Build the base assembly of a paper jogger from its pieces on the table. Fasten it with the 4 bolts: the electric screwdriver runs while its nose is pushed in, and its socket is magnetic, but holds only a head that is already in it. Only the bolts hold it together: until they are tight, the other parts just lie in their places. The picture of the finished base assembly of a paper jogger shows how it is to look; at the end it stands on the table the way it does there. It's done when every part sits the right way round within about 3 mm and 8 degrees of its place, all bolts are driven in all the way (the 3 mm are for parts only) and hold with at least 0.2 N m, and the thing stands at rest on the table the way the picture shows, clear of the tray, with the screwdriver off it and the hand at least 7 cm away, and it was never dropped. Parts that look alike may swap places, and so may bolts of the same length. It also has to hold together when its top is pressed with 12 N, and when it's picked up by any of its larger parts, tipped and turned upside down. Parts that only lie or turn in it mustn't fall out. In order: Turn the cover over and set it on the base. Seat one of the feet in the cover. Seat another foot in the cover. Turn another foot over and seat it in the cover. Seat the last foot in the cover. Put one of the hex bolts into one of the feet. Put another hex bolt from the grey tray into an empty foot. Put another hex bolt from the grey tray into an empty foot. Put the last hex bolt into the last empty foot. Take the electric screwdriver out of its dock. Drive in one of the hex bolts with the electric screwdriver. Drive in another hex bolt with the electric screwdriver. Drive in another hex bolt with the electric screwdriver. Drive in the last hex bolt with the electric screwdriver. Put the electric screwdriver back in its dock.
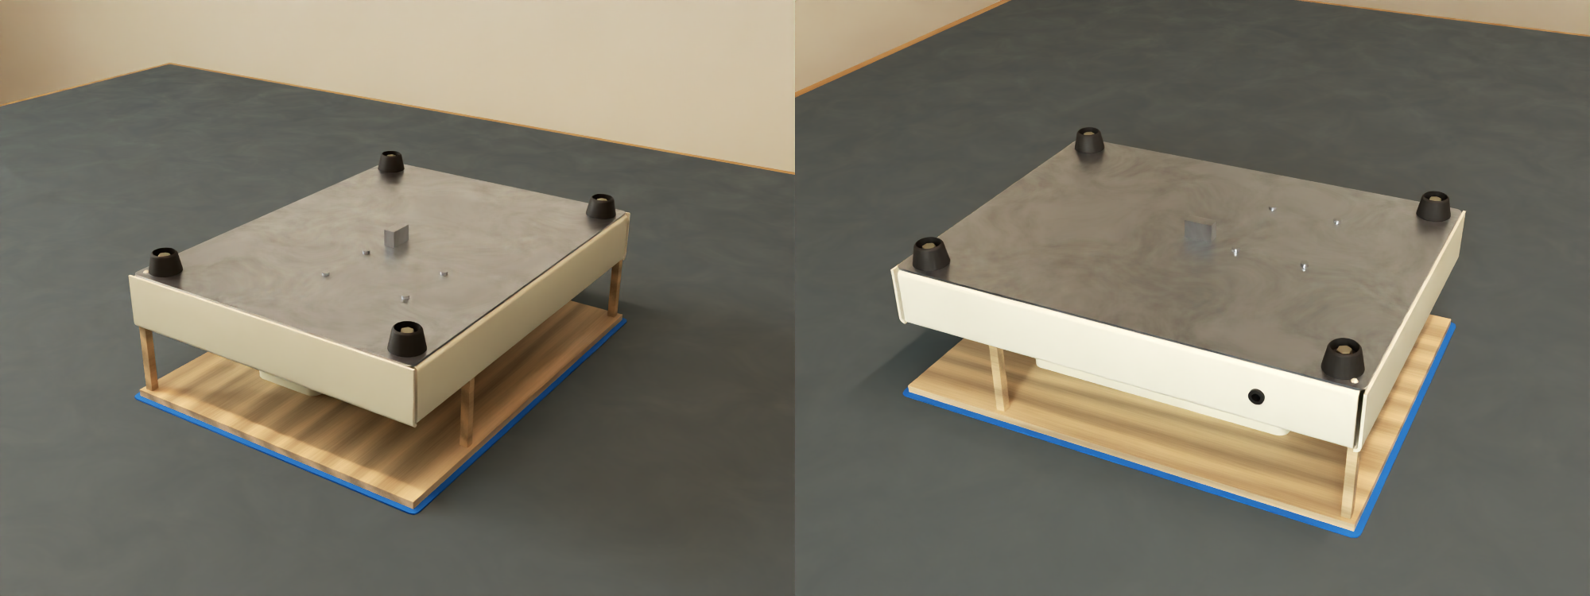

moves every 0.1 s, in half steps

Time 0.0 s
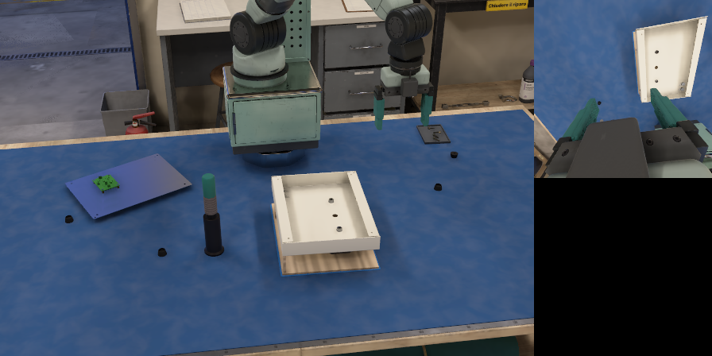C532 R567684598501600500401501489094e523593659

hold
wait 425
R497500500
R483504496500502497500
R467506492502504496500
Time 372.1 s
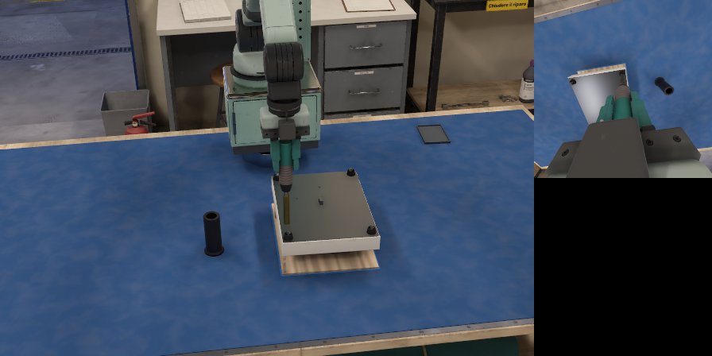C532 R502690564500600499401500489029e495600639

R505508496
R502502499
hold
hold
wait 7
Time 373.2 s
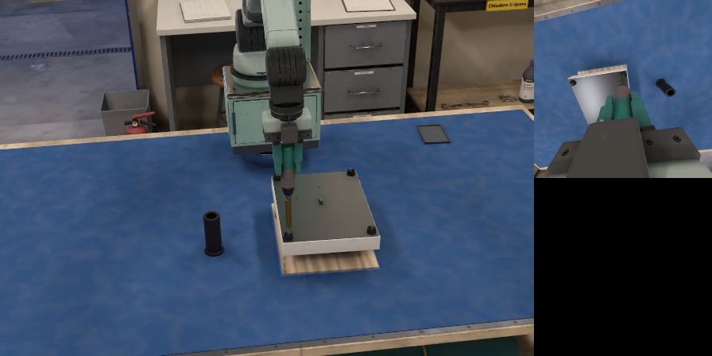C532 R503692564500600499401500488029e495601639

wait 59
R500502503
R497508505
R497514508
R498520510
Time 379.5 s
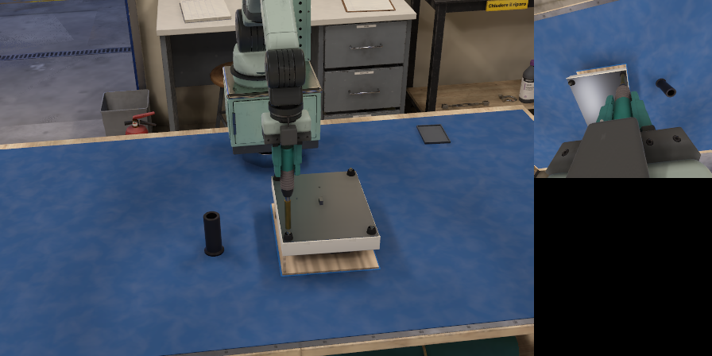C532 R502694565500600499401500488029e495601639

R498516507
R500512503
R500508500
R500506500
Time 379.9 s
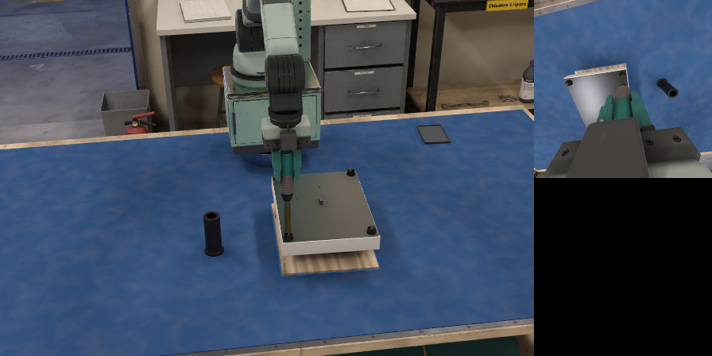C532 R502696566501600499401501488029e495601638

R498508501
R498510501
R500510500
hold
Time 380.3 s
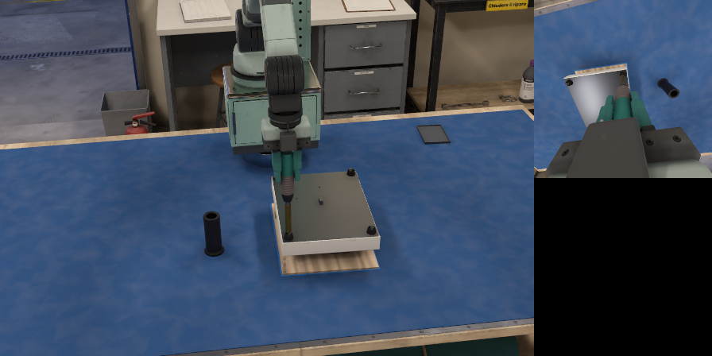C532 R503697566501600499401501488029e495601638

R502508499
R503508500
hold
R503506500
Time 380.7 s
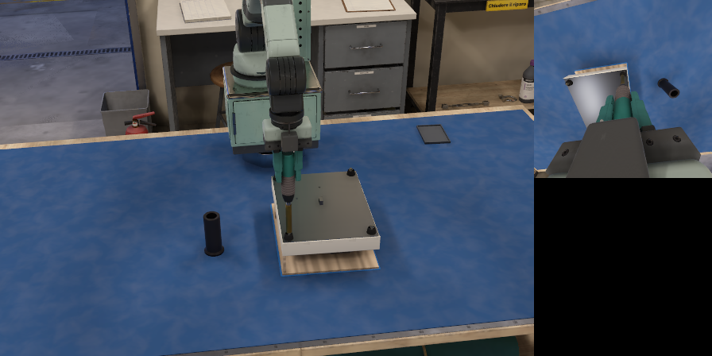C532 R503697566501600500401501488029e495602638

R503506500
hold
R504508502
hold
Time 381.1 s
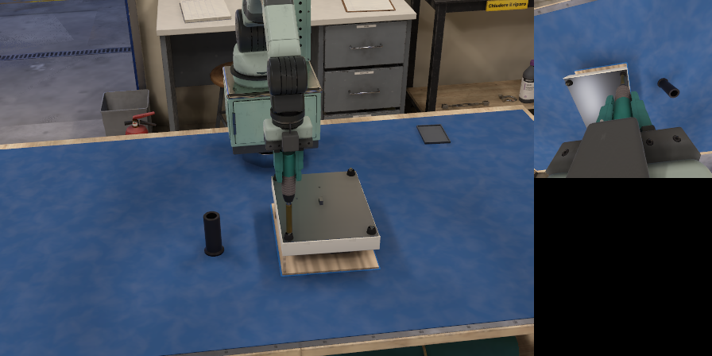C532 R503697566500600500401500488029e496602638

hold
R503506500
R500504500
R497504500
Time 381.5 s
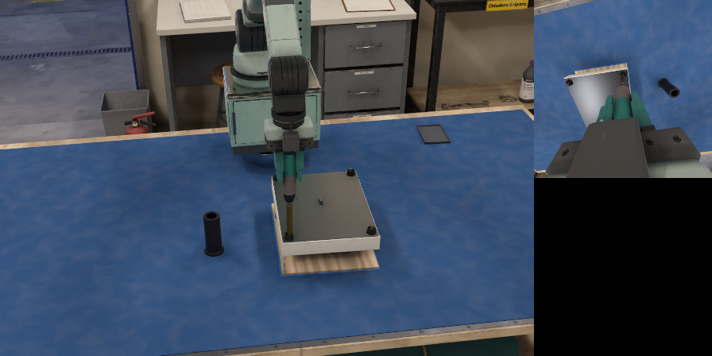C532 R503697566500600499401500488029e496601638

R497502500
R497500500
hold
hold
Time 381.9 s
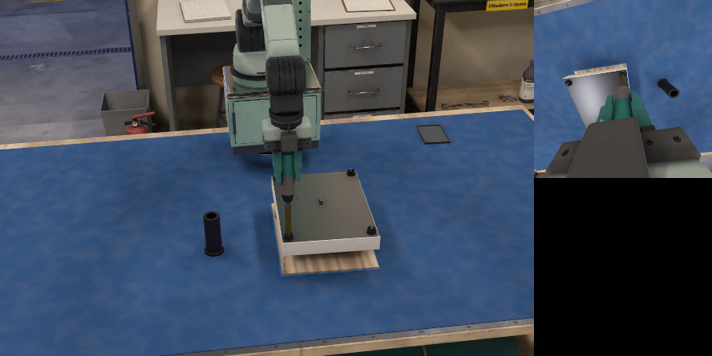C532 R503697566500600499401500488029e495601638

hold
hold
hold
hold
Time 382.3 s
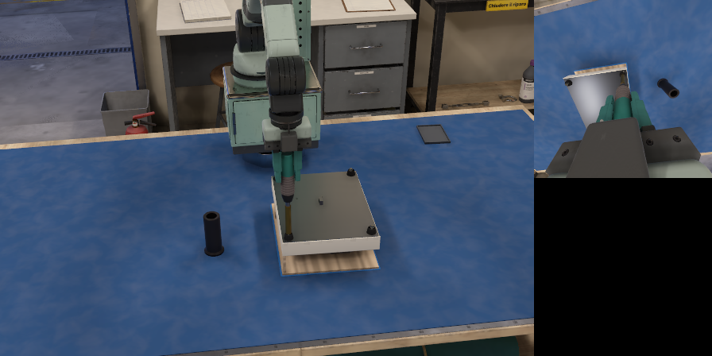C532 R503697566500600499401500488029e495601638

hold
R500502500
R500506500
R500510500
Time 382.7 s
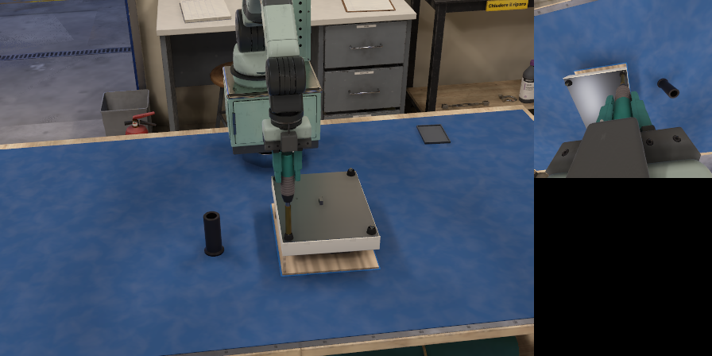C532 R503698566500600499401500488029e495602638

R500510500
R500510500
R500510500
R500510500
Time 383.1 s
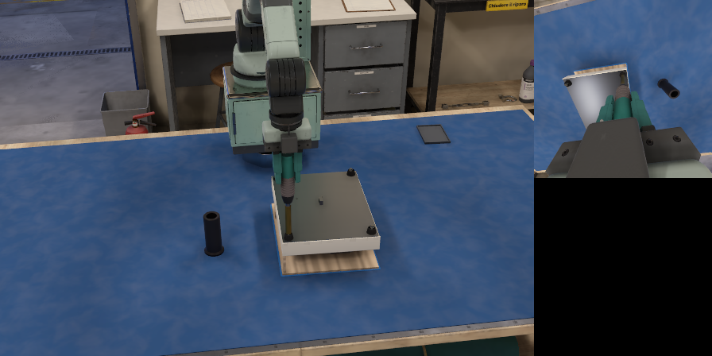C532 R503698566500600499401500488029e495602638

R500512500
hold
hold
R498512501
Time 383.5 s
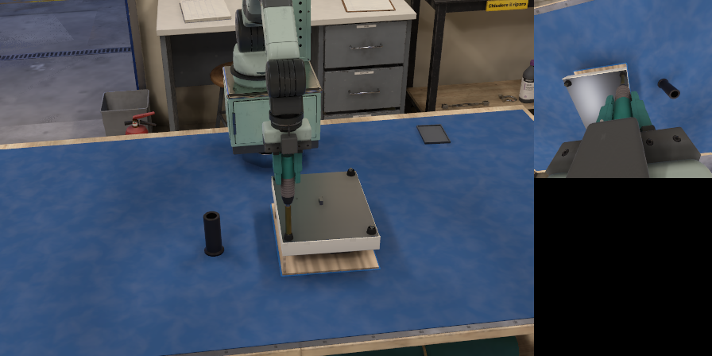C532 R503699566500600500401500488029e495602638

hold
R500512500
hold
hold
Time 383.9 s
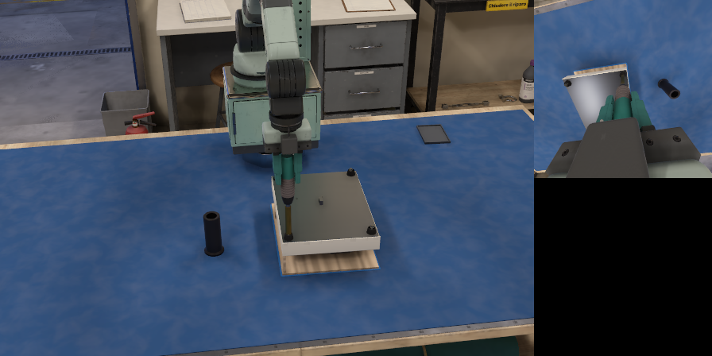C532 R503699566500600500401500488029e495602638

R498512501
R498514501
hold
hold
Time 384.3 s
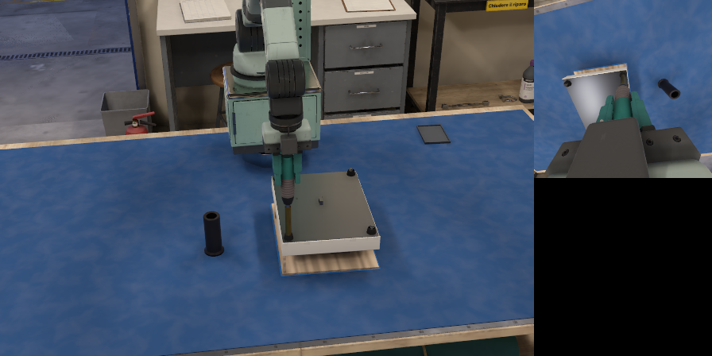C532 R503699566501600500401501488029e495602638

hold
hold
hold
hold
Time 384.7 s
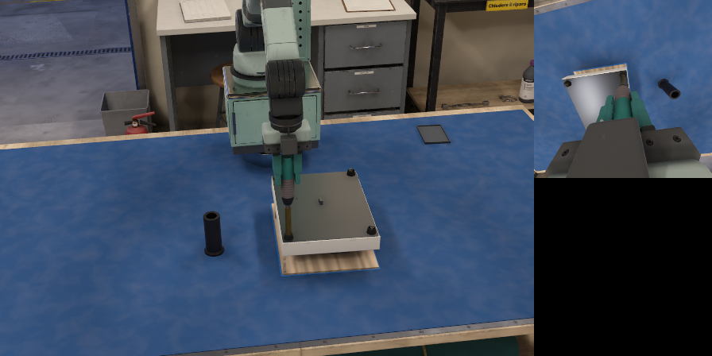C532 R503699566501600500401501488029e495602638

R500512500
hold
R500514500
hold
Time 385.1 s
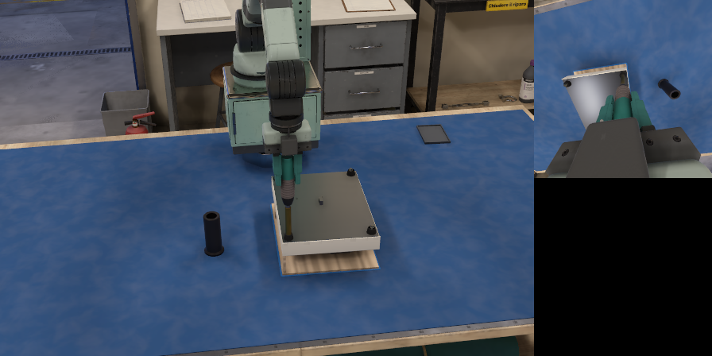C532 R503699566500600500401500488029e495602637

hold
hold
hold
hold
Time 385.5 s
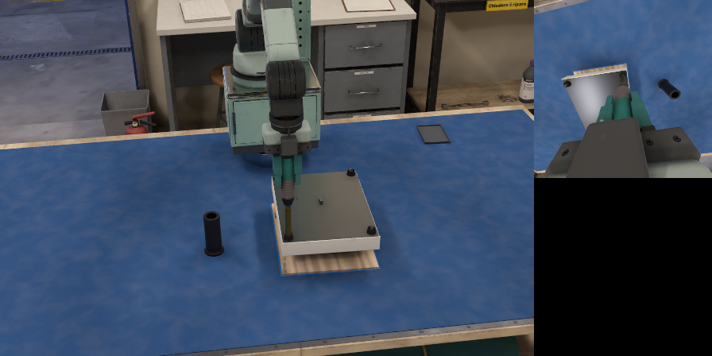C532 R503699566500600500401500488029e495603637

hold
hold
R500512503
hold
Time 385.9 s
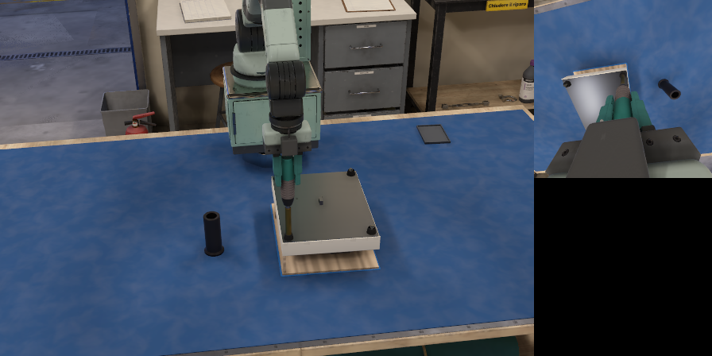C532 R503700566500600500401500488029e495602637

R500514500
hold
hold
hold
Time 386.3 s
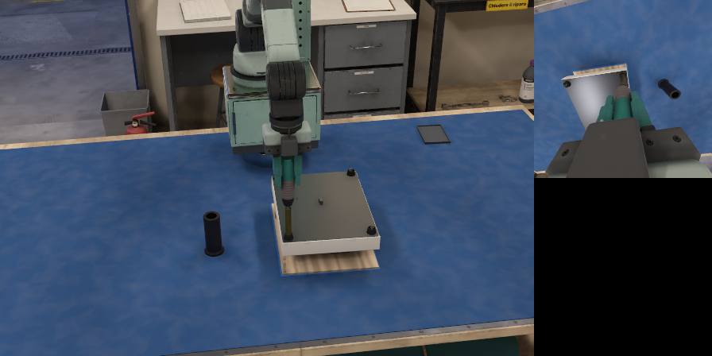C532 R503700566500600500401500488029e495603637

hold
hold
hold
hold
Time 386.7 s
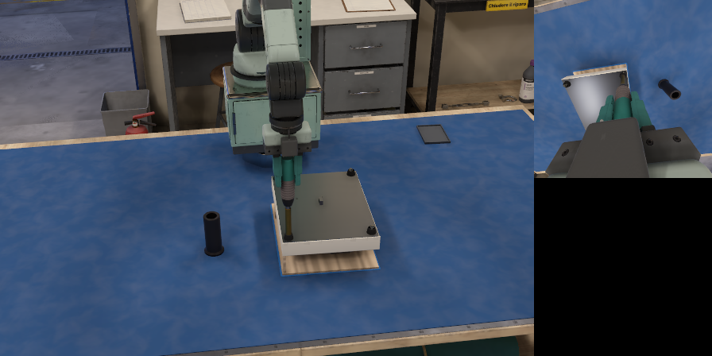C532 R503700566500600500401500488029e495603637

R498512501
R498514501
hold
hold
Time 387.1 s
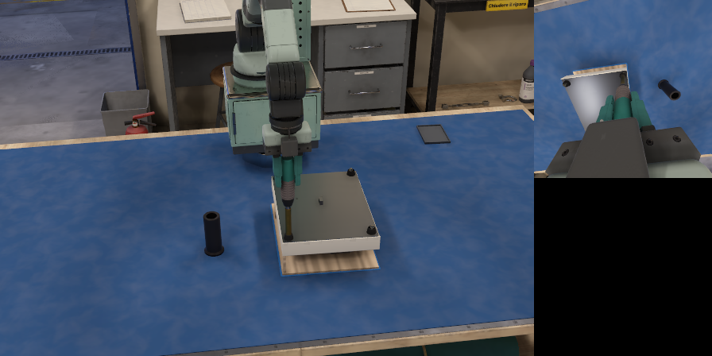C532 R503700566500600500401500487029e495603637

hold
hold
hold
hold
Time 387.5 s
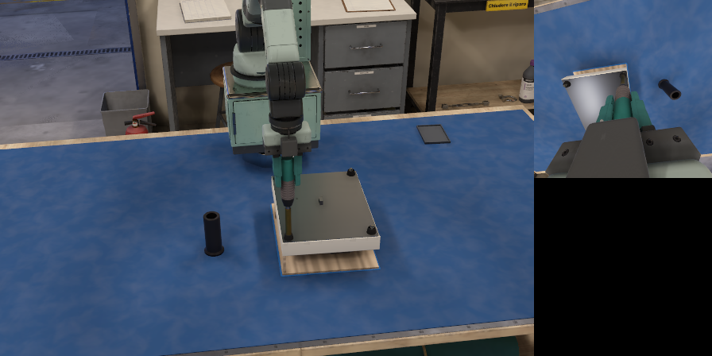C532 R503700566501600500401501488029e495603637

hold
hold
hold
hold
hold
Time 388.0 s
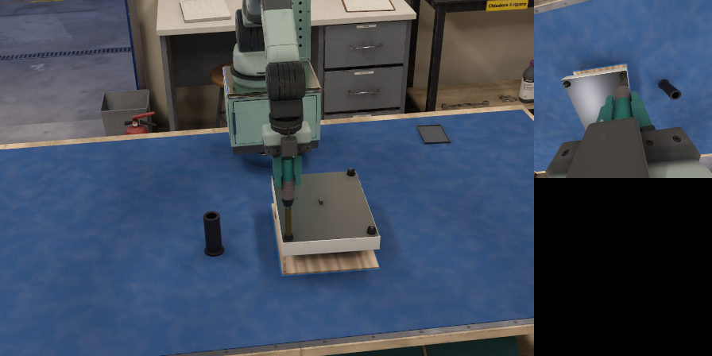C532 R503700566501600500401501488029e495603637

hold
hold
hold
hold
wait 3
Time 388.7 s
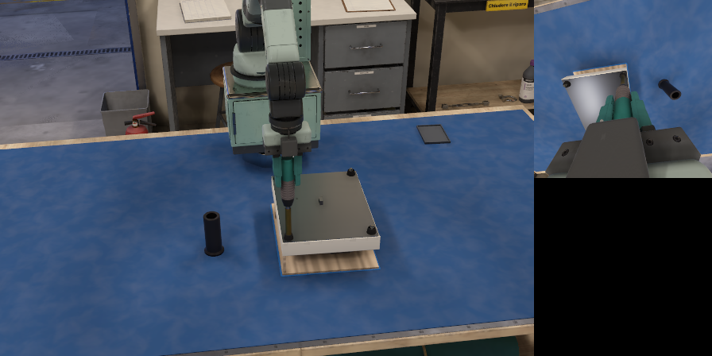C532 R503700566501600500401501488029e495603637

hold
hold
hold
hold
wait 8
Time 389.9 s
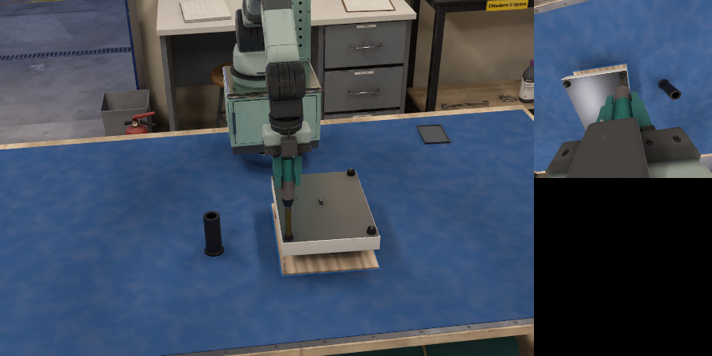C532 R503700566501600500401501488029e495603637

hold
hold
hold
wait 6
R500512500
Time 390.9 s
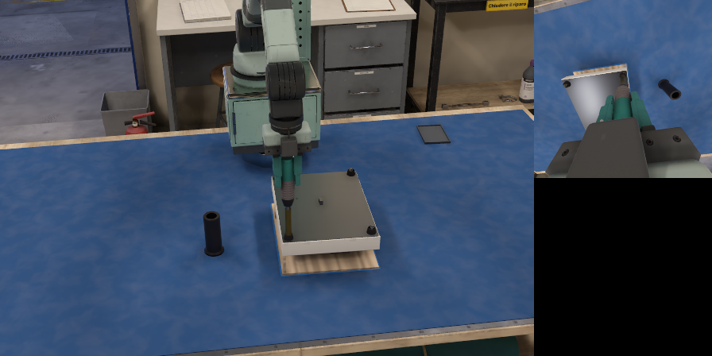C532 R503700566501600500401501488029e495603637

R501502502
R501488502
R513466502
R530444504500498500500
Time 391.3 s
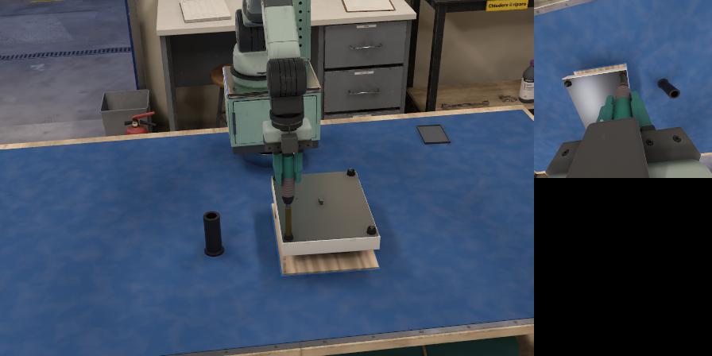C532 R504697566500600499401500488029e496601639

R561450503502494499500
R590478504500490500500
R606496504500488500500
R610500505500488500500
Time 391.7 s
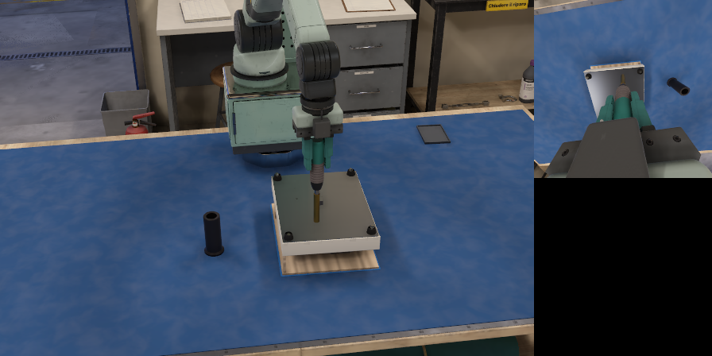C532 R521691567500600500402500482029e503601640

R606500504502490499500
R605500502499490498500
R588502504500492500500
R575500504500494500500
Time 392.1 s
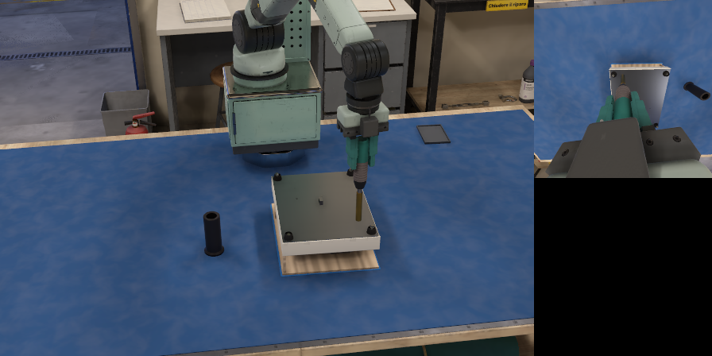C532 R544691568500600500403500474029e513606639

R544504502500496500500
R521510500
R507508499
R503504500
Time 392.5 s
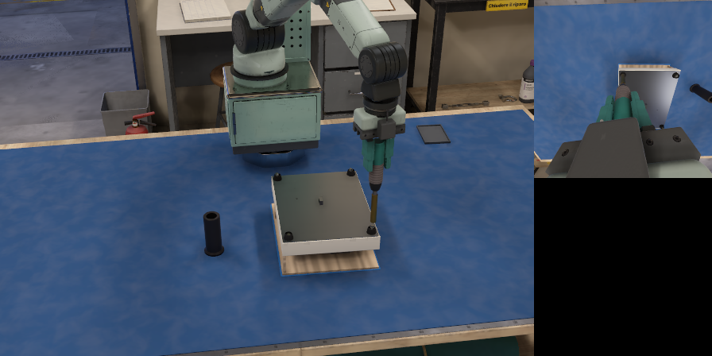C532 R550693568500600500404500473029e517609638

hold
hold
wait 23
R498500501
R498502504
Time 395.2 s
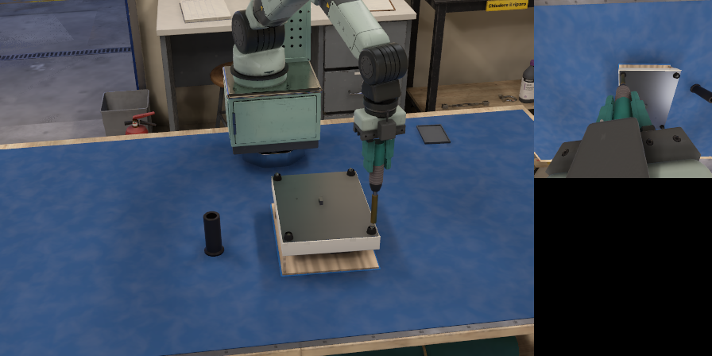C532 R550693568500600500404500473029e517609638

R497506505
R495512507
R495512507
R498508504
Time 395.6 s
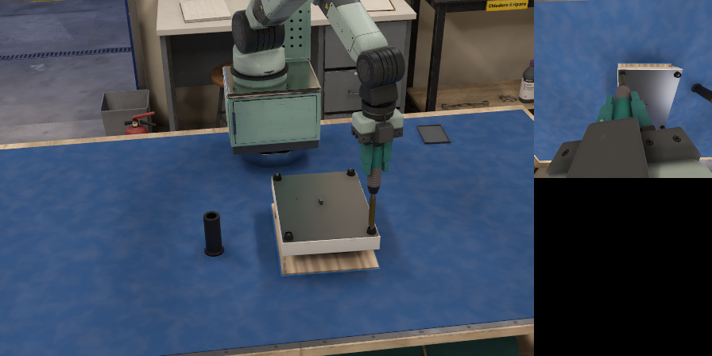C532 R549696569500600500404500473029e516608638

R500506500
R500506500
R500506500
R500510500
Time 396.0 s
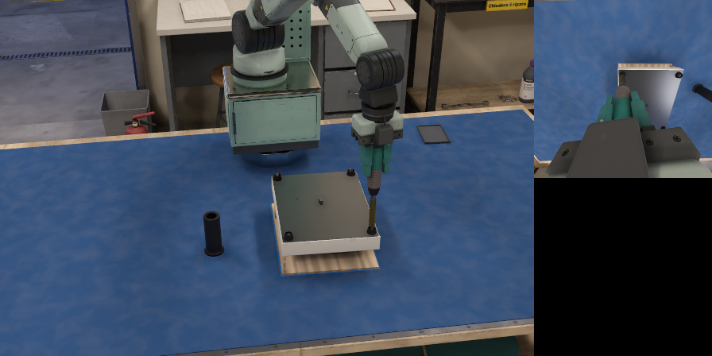C532 R549697569501600500404501473029e516609638

hold
R500508500
R501508502
R501508502
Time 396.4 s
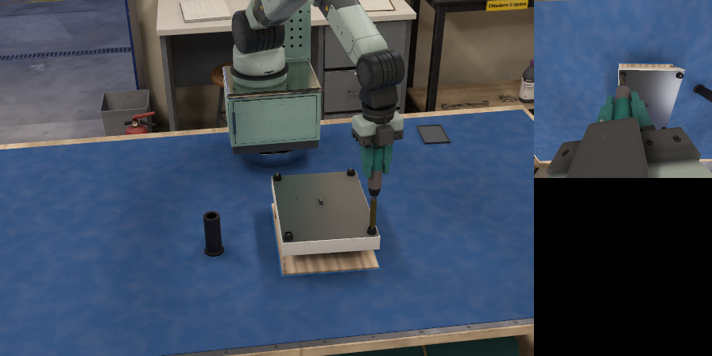C532 R550697569501600500404501473029e517609638

hold
R501508502
hold
R504508502
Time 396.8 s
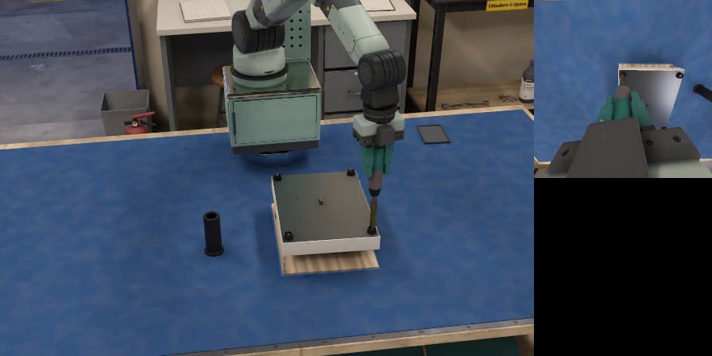C532 R550697569500600500404500473029e517609638

hold
R504506502
R504506502
hold
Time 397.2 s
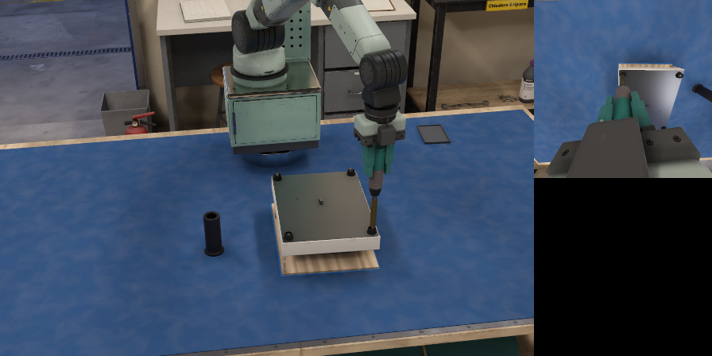C532 R550697569500600500404500473029e518609638

hold
R498504501
R497504500
R494504500
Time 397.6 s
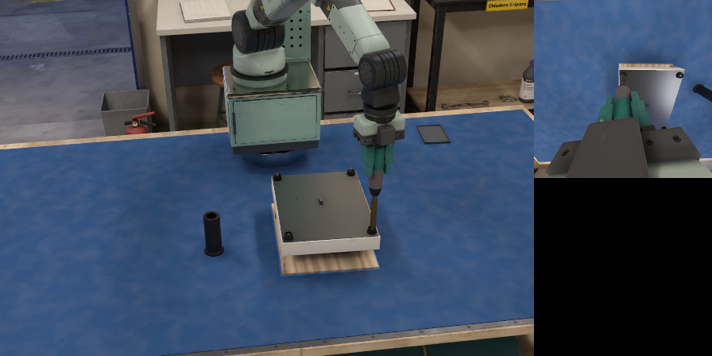C532 R550697569500600500404500473029e517609638

hold
R498498501
hold
hold
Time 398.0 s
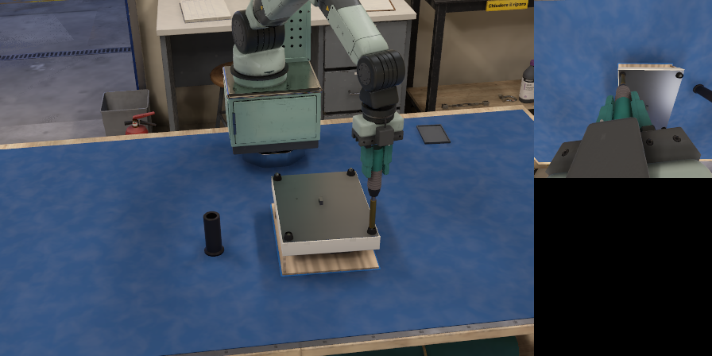C532 R550697569501600500404500473029e517609638

hold
hold
hold
R500500500
R500506500
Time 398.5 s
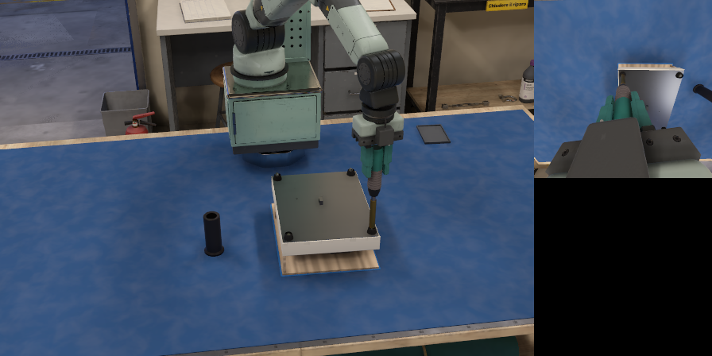C532 R550697569501600500404500473029e517609638

R500510500
R500514500
R500514500
hold
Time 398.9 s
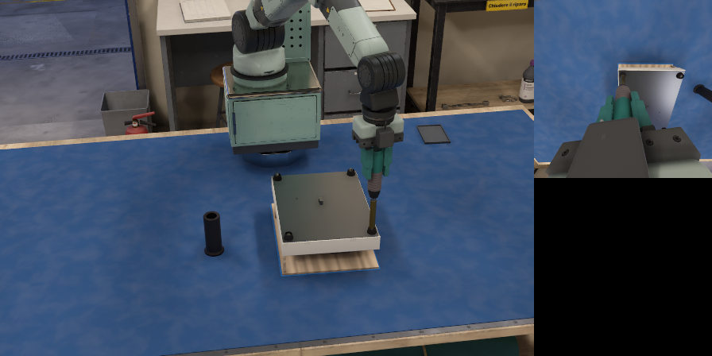C532 R550698569500600500404500473029e517610638

R498512501
hold
R498512501
R500514500
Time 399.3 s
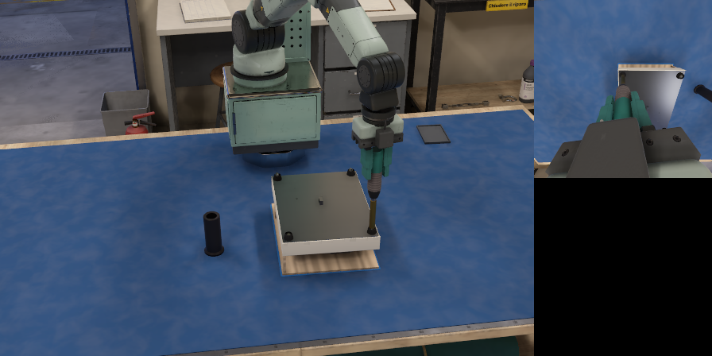C532 R550699569501600500404501473029e517609638

hold
hold
R498514501
hold
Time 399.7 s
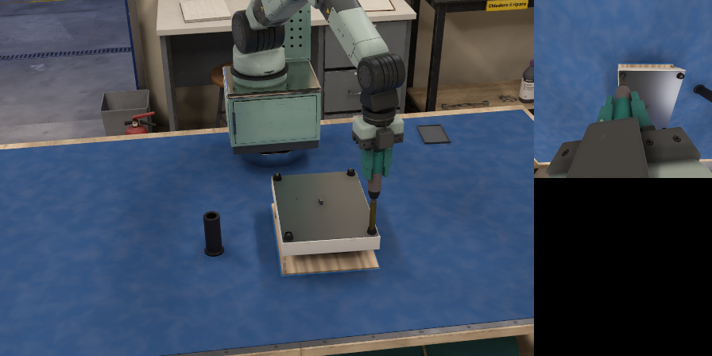C532 R550699569500600500404501473029e517610638

hold
hold
R498514501
hold
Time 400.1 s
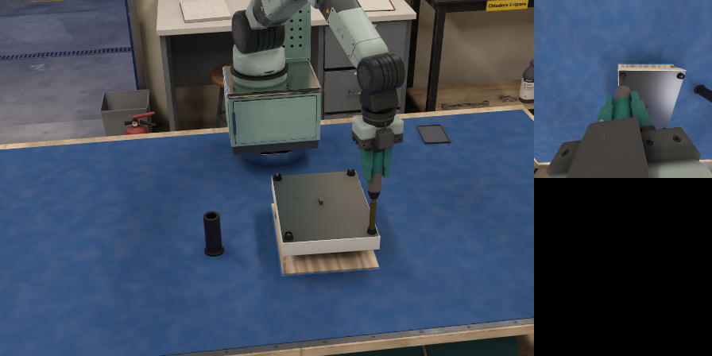C532 R550699569501600500404501473029e517610638

R500514500
hold
hold
R498514501
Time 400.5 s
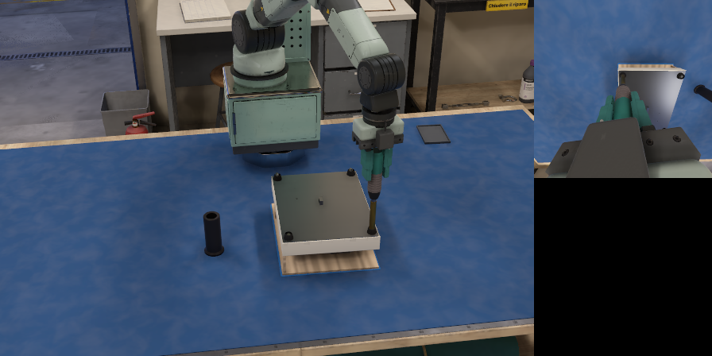C532 R550699569500600500404500473029e517610637

hold
hold
hold
R498514501
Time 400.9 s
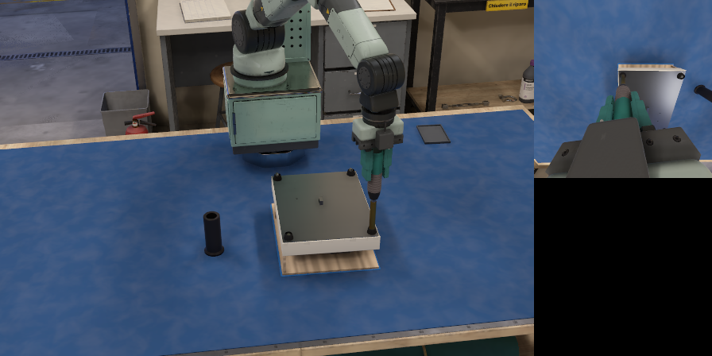C532 R550699569501600500404501473029e517610637

hold
hold
R500514500
hold
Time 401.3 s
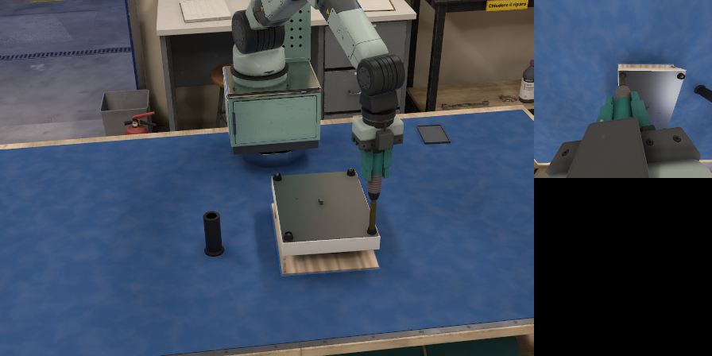C532 R550699569501600500404501473029e517610637

hold
R498514501
hold
hold
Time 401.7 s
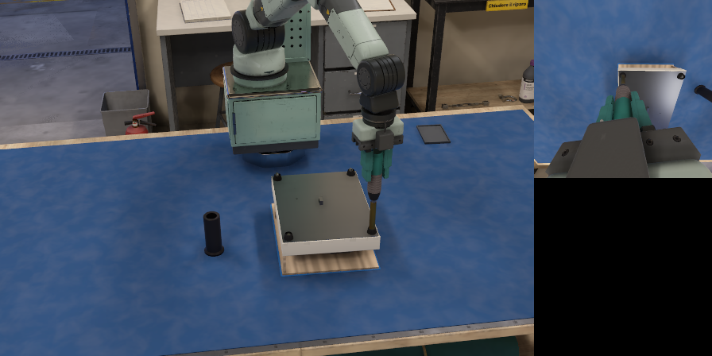C532 R550700569501600500404501473029e517610637

hold
R498514501
hold
hold
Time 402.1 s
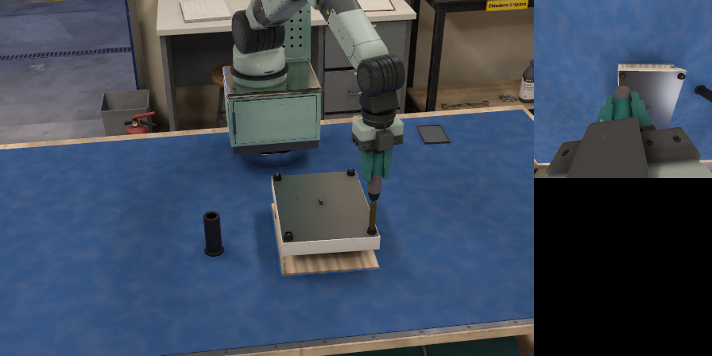C532 R550700569501600500404501473029e517610637

hold
R500514500
hold
R498514501
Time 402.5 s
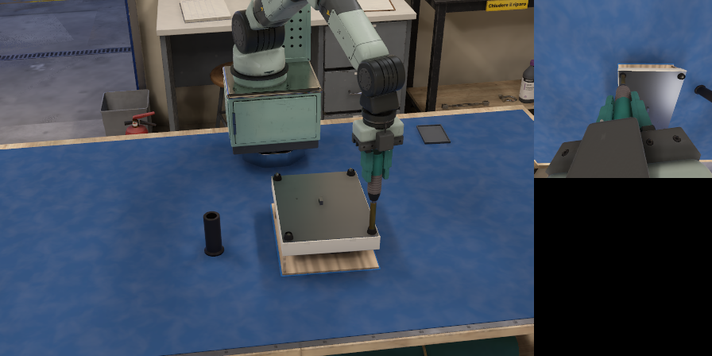C532 R550700569500600500404500473029e517610637

hold
hold
hold
R498514501500500500500
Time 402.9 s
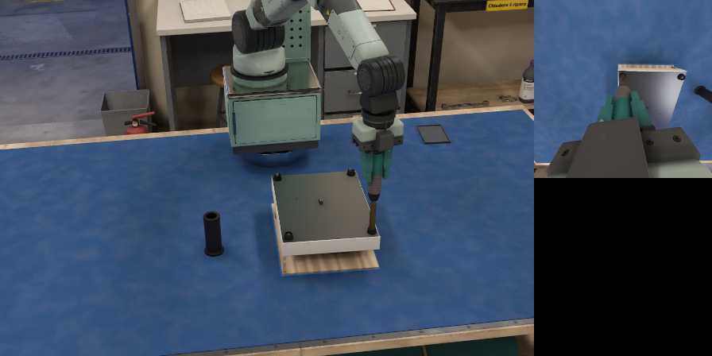C532 R550700569500600500404500472029e517610637

hold
hold
hold
hold
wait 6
